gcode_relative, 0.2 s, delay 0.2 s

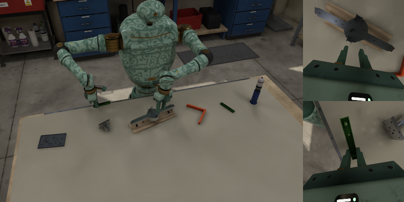R 320 -406 73, -5 15 -99, 100 -7 -6, 18. L 516 -46 126, 6 -16 -99, -44 88 -17, 33. Base. Camera 1555 -385 1159, -72 20 -66, 26 96 0

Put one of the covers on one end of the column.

T1 G91 G1 X11.7 Y42.9 Z9.3 A11.4 B2.1 C3.0 S0.0
T2 G91 G1 X-9.5 Y26.3 Z9.1 A-12.6 B2.9 C10.9 S33.5
